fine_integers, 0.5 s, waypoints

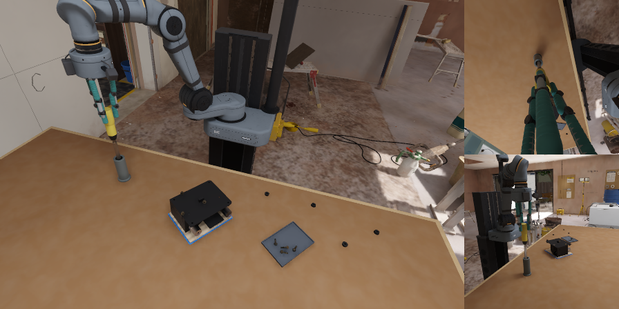R 432 -310 280, 0 0 -100, -94 -34 0, 34. Base. Camera 999 224 704, -76 -16 -63, -26 96 8
43210,-30984,27979,25738,-17967,72,3426,0,0,0

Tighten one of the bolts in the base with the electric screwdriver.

45148,-23228,33410,25731,-17965,62,0,-1,-11,0
